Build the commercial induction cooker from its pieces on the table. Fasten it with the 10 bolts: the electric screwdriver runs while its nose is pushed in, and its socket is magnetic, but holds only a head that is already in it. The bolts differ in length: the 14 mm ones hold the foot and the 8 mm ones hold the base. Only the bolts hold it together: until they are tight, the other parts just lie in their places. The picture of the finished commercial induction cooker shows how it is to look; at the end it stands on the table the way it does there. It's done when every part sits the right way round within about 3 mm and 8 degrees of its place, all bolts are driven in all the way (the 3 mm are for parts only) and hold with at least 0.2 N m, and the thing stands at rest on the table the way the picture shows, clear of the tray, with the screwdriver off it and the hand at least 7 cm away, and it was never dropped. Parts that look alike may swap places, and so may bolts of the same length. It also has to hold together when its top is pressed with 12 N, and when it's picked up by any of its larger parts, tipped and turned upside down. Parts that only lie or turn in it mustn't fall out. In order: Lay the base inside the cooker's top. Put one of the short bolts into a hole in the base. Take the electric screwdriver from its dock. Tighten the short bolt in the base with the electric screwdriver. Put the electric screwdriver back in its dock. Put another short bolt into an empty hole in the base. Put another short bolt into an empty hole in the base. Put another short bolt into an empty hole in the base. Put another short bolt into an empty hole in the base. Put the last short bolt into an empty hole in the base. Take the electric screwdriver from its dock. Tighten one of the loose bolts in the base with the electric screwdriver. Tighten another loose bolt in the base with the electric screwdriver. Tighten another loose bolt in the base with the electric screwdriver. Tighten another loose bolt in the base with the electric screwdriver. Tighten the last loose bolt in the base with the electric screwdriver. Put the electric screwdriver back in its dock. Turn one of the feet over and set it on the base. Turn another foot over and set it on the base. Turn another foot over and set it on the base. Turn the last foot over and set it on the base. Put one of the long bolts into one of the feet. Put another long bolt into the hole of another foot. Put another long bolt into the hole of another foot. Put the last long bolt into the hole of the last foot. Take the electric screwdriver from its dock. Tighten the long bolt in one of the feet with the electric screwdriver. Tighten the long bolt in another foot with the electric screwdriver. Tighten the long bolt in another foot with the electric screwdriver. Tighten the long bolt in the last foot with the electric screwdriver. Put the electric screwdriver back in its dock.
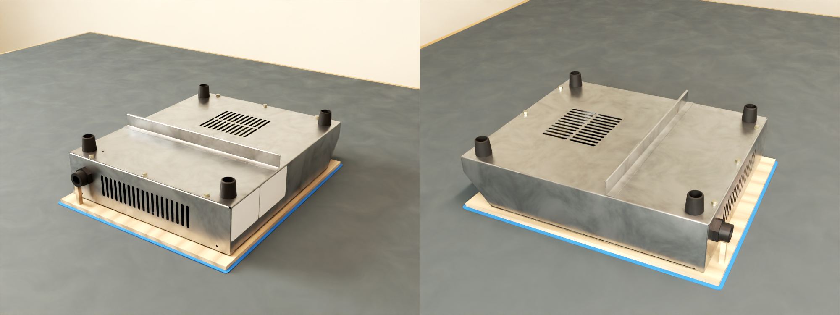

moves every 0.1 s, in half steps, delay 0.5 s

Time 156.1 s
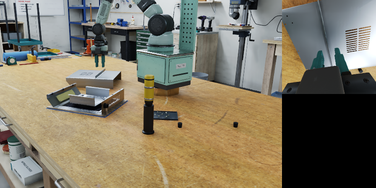C516 R436585686500600499401500513030e471452680

R502536499
R500530500
R498520501
R498514501
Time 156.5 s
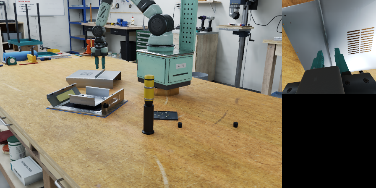C516 R437588686501600500401501512030e469454680

hold
hold
R500500500501500502470
hold
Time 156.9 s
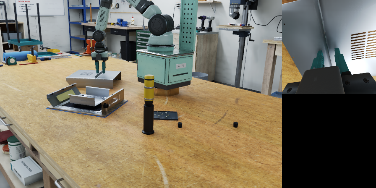C516 R437595686501600500401501512030e464459680

hold
hold
hold
hold
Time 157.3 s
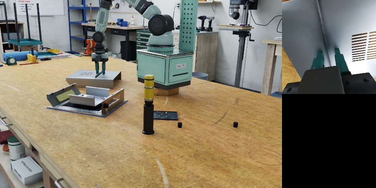C516 R437596686500600500401500512028e463460680

hold
hold
hold
hold
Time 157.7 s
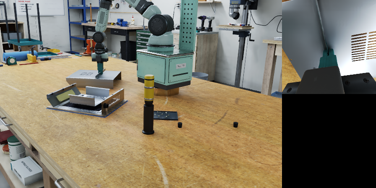C516 R437596686500600501401500512002e463460680

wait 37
R500496500
R500490500
R499480498
R499466498
R500450487
R500436467500502503500
R501434443500504503500
R503442426498504501500
R505452415500504500500
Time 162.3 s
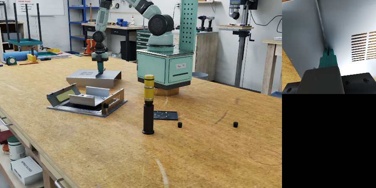C516 R437595685501600501401501512002e464459680

R507462411500504500500
R504466408501506502500
R503472409498506501500
R500474409498504501500
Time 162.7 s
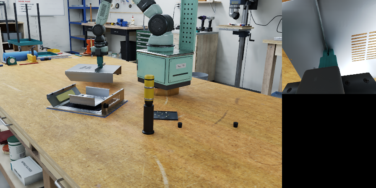C516 R437584679500600500401500513002e470450675

R501476408500504500500
R504478408501506502500e514488433
R505478402500506503500
R505480405498504501500
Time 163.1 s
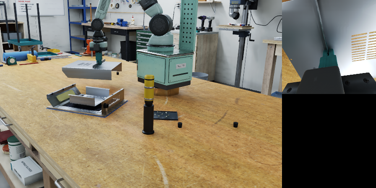C516 R438576661501600501402501517002e474443662

R505482402500504500500
R506486404500506500500
R506488404500506503500
R508490403500506503500
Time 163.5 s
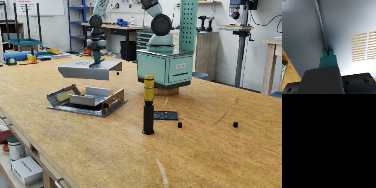C516 R439571642501600501402501522002e476441649

R507494405498504501500
R507498405500504500500
R506502404500506500500
R506508404500506503500
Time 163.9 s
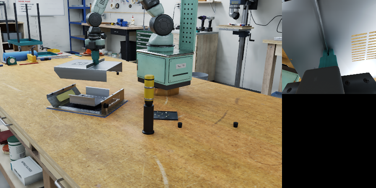C516 R440568622501600501403501526002e479440638

R504516414500504503500
R502522422
R501526443498502501500
R500528464
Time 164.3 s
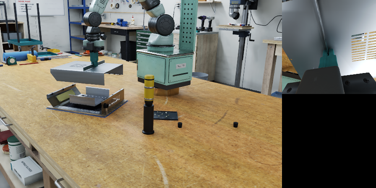C516 R442568602501600500405501530002e480442627

R499524483
R499514493501500502500
R499504498
hold
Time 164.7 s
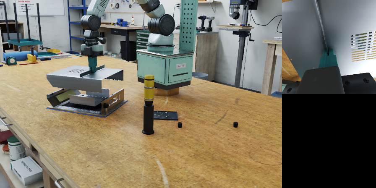C516 R443571584501600501406501533002e479447615

hold
hold
hold
hold
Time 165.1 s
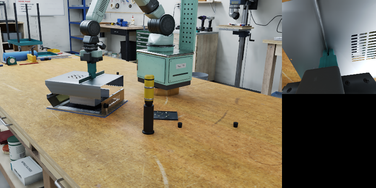C516 R443577579501600500406501534002e477451611

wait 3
R498496501
R497496505
R495498506500500500500
R497500502
R500504500
R500506500
R498506501
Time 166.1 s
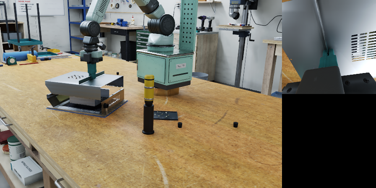C516 R443577579501600500406501534002e477451610

R497508500
R497508500
R500510500
R500508500
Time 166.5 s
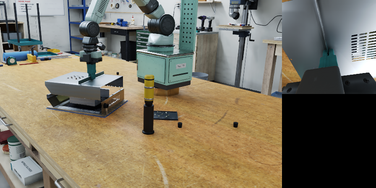C516 R442578579501600500406501534002e475452611

R501508502
R500506500
R500508500
R500508500
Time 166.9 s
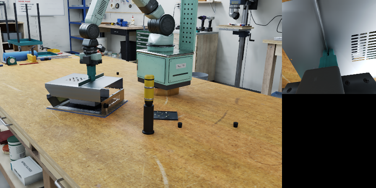C516 R442581579501600500406501534002e474454610

R500508500
R500508500
R500508500
R500508500
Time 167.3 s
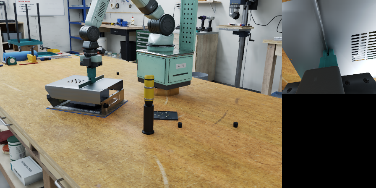C516 R442583580501600500406501534002e473455609

R502506499
hold
hold
hold
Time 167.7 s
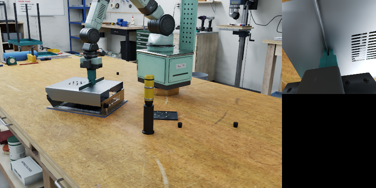C516 R442585579501600500406501534002e472457608

hold
hold
hold
hold
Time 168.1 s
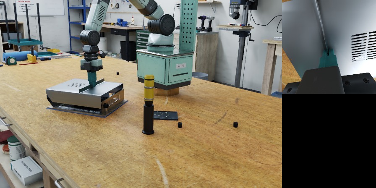C516 R443587579501600500406501534002e472458607

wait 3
R500498500
R503500498
R503502498
R503502498
R500502500
R500502500
R501502502
R501504502
R500506500
R498508501
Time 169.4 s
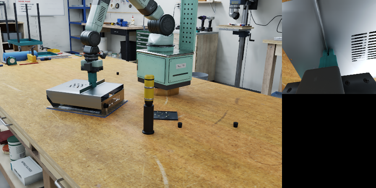C516 R443588579501600500406501534002e472459606

R498508501
R498508501
R498506501
R500504503
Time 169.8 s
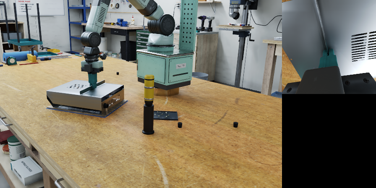C516 R443590579501600500406501535002e471459606

R500502503
R500500503
R501500504
hold
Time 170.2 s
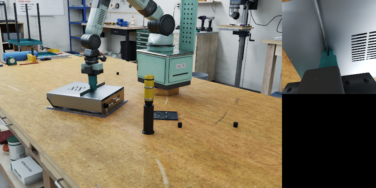C516 R443592579501600500406501535002e470461605

hold
hold
hold
hold
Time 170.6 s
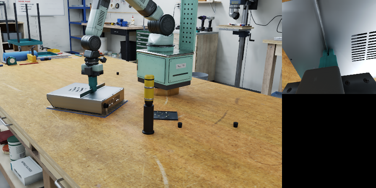C516 R443593579501600500406501534002e469462605

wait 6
R498496501
R498496497
hold
R498498497
hold
R496498498
R497498500
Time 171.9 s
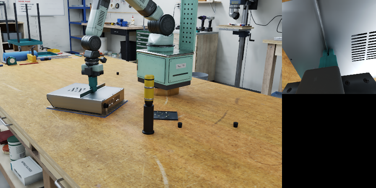C516 R443593579501600499406501535002e469462605

R497500500
hold
R500496500
R499496498
hold
